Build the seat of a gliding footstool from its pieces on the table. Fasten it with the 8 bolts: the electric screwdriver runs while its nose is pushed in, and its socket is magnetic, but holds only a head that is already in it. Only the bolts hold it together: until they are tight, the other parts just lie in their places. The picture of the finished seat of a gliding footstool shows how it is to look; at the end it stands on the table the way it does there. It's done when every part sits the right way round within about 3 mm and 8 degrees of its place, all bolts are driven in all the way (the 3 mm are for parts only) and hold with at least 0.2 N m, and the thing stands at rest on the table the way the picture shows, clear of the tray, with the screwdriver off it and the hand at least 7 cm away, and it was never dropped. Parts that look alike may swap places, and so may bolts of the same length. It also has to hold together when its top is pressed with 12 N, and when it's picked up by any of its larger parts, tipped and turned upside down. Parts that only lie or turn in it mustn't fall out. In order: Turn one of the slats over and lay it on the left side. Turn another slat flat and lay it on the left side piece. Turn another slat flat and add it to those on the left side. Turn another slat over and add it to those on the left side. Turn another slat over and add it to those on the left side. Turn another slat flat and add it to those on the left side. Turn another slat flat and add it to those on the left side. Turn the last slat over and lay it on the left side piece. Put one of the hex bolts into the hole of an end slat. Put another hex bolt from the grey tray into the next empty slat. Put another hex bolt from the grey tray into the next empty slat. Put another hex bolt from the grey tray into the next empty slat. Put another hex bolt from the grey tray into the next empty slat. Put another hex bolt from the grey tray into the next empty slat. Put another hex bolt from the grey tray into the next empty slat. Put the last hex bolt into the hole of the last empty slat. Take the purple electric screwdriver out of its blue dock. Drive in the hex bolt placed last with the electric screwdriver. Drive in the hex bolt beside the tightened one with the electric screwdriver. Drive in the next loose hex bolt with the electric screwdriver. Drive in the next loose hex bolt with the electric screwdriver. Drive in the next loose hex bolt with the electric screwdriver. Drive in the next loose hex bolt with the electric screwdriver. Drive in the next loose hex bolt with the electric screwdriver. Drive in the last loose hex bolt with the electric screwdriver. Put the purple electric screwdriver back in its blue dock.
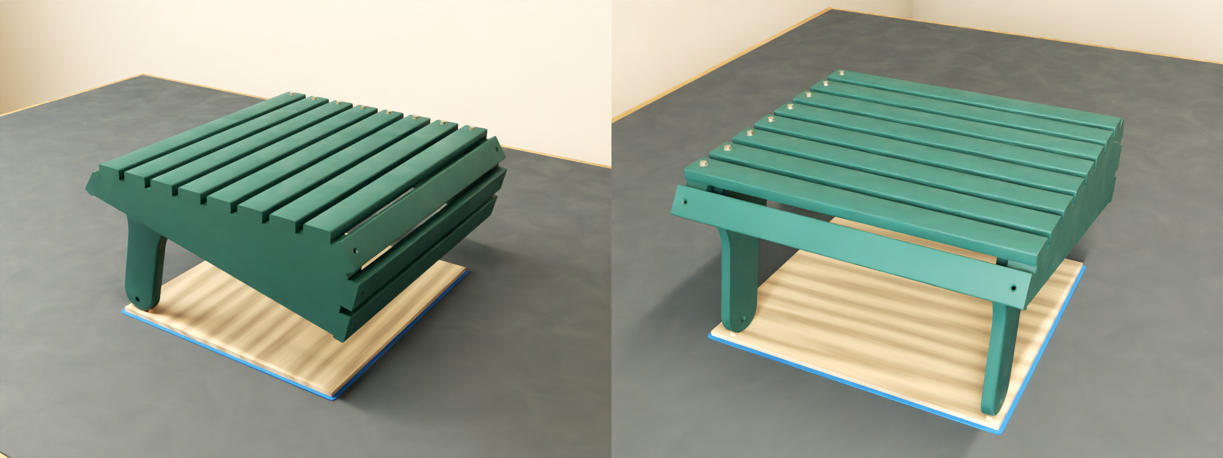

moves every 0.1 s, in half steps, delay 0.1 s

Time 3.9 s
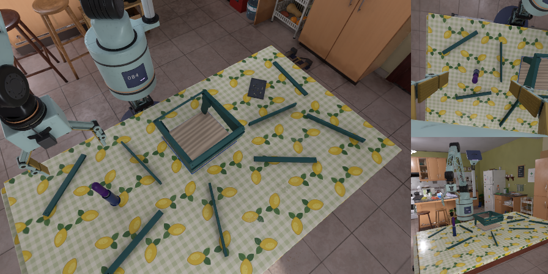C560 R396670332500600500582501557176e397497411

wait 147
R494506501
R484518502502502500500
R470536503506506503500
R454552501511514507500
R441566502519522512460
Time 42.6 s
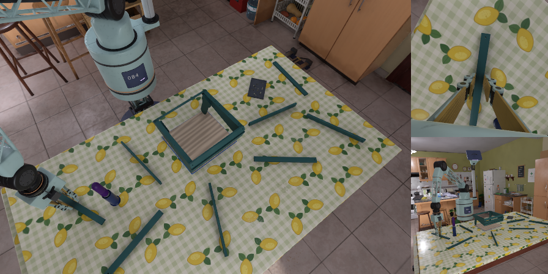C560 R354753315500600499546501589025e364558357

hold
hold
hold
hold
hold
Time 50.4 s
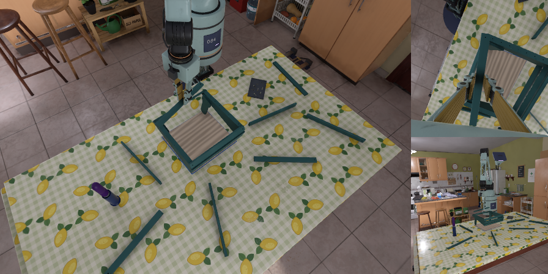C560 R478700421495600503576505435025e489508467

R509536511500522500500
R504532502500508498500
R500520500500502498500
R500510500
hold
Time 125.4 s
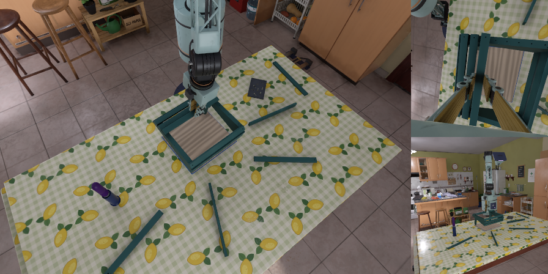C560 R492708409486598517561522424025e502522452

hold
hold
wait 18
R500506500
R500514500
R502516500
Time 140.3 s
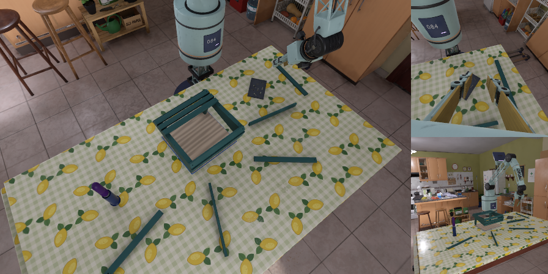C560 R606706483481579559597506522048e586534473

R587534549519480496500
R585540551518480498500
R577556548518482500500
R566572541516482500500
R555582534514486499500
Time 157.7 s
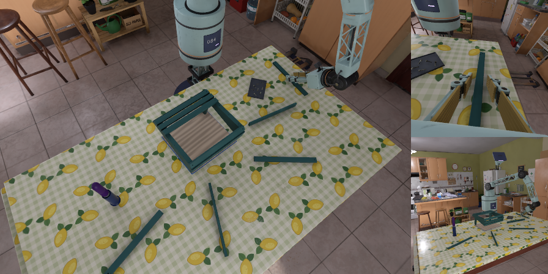C560 R636753502462564567587501549048e627592476

R500504502
hold
hold
hold
R500500500500500500460
R500500500500500500460
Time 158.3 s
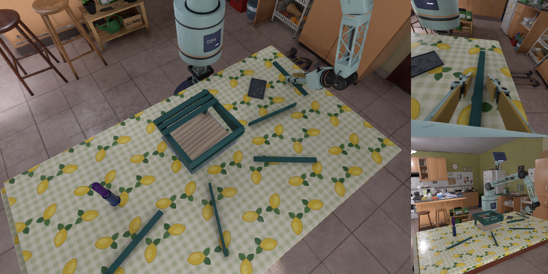C560 R636753502462565566587500549048e627592476

R500500500500500500460
hold
R500500500500500500468
hold
hold
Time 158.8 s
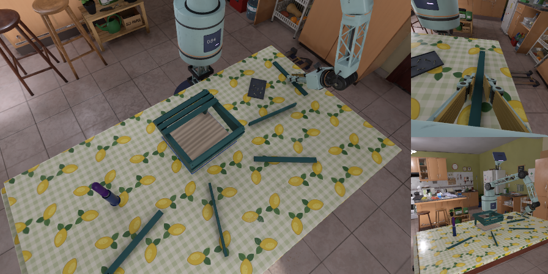C560 R636753502462565566587500549025e627591476

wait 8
R500492500
R500476502
R500456498496502498500
R503436492492504497500
R504424480487506493500
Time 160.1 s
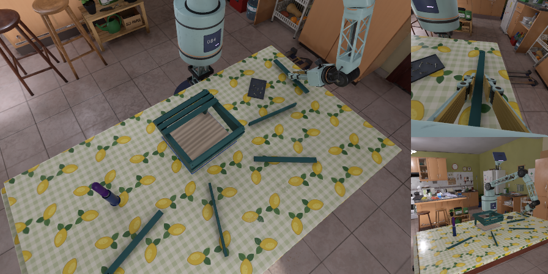C560 R636744502465567565588500547025e624581478

R503424470479508490500
R500428464471512487500
R500432462467512487500
R500434462465512488500
R502436460463514488500
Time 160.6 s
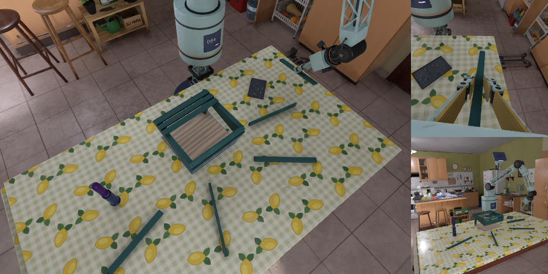C560 R637727493480584550593500538025e613554483

R505438450457516487500
R505438436453516489500
R509448433453516491500
R511462433454516493500
R513474437456514493500
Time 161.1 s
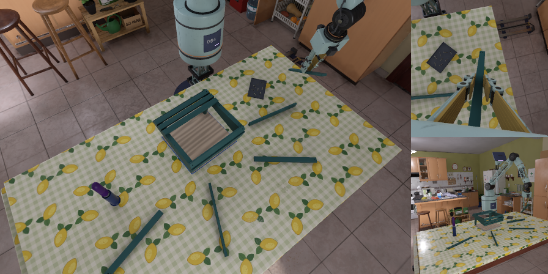C560 R638712478497599516597500522025e597526497

R512482445462512496500
R509488455468510497500
R508492461472510499500
R508494467476508499500
R507496469478506500500
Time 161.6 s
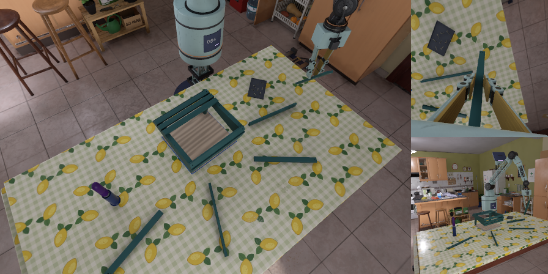C560 R640707464502599486599500511025e595518506

R507500469480506500500
R507500471480508500500
R505500468480508500500
R505500468478508502500
R506502462476508501500
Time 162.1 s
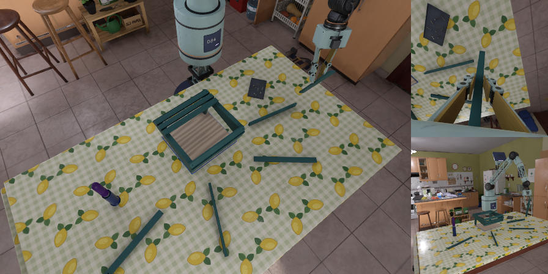C560 R641707456501595469600501504025e598520508

R511504455472508501500
R511504449470510501500
R515506431460514502500
R520510410449518503500
R525514398443518504500
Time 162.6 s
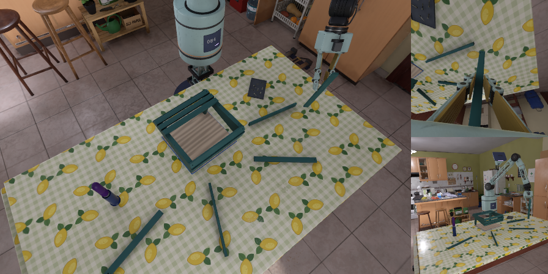C560 R644709439494582443600501492025e609530509

R527516398443518506500
R524524408451514505500
R520536426463508504500
R514538463480502502500
R512534505494500499500
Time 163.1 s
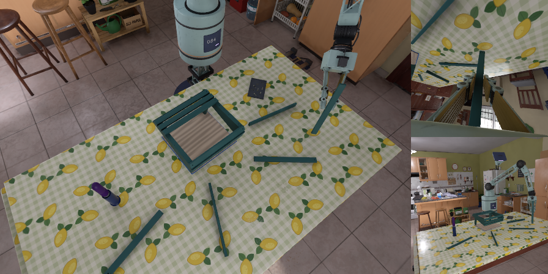C560 R649716419483560421598501479025e627555504

R510526535506498499500
R511518547519498496500
R510520555529500495500
R510524557535500494500
R512532560537500492500
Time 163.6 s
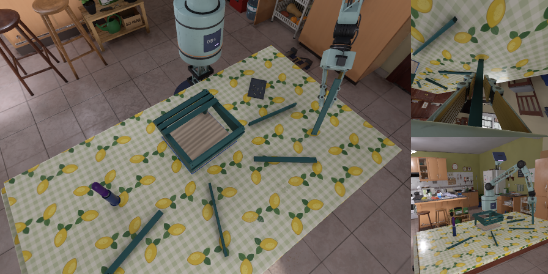C560 R651721430485569429598501480025e627553508

R512536558539500492500
R510542553541500492500
R511548549543500490500
R510550539543500490500
R509550531539500492500
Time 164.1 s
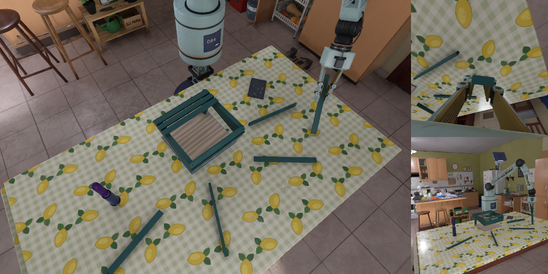C560 R654731445490589455598501480026e622547506

R506550523535500492500
R504548517531500491500
R505544513529500491500
R503542510527500493500
R501542506525498493500
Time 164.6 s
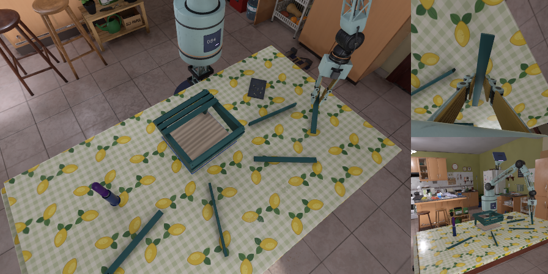C560 R655745451495598482598502480026e619554493

R502538504523500492500
R500536502523500494500
R500530500519500496500
R500524498515500495516
R500518500511500495500
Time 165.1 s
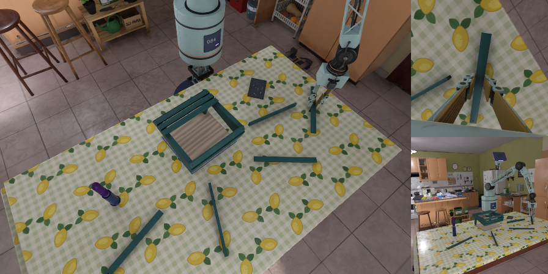C560 R656752452498600497598501481026e618560484

R500510498
hold
hold
hold
hold
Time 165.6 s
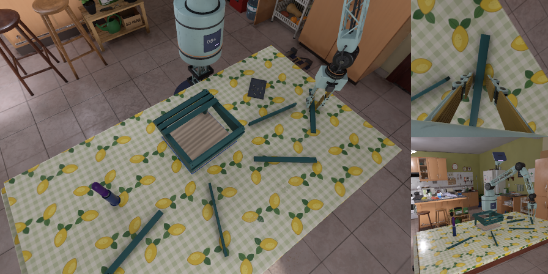C560 R656754452499600499598500480042e617562482

hold
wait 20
R498498498
R499494494
R499494494
hold
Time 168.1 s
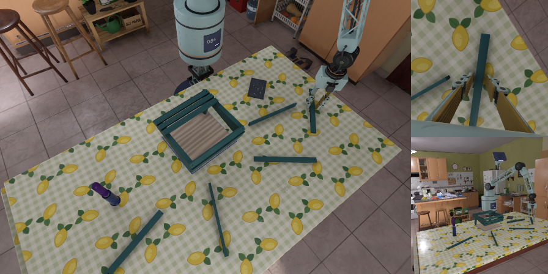C560 R655753451500600500598500481042e616561481

hold
R498500500500500500460
R498500500500500500460
R500500500500500500460
hold
R500500500500500500473
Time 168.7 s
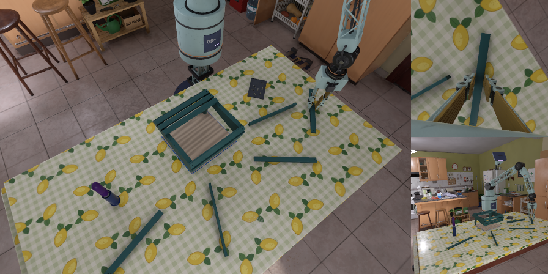C560 R655753451500600500598500481026e616561481

hold
hold
hold
hold
hold
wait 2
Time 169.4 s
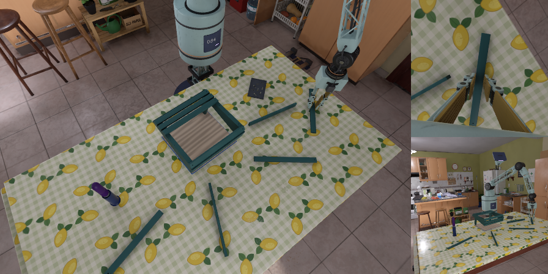C560 R655753451500600500598500481025e616561481

hold
hold
hold
hold
hold
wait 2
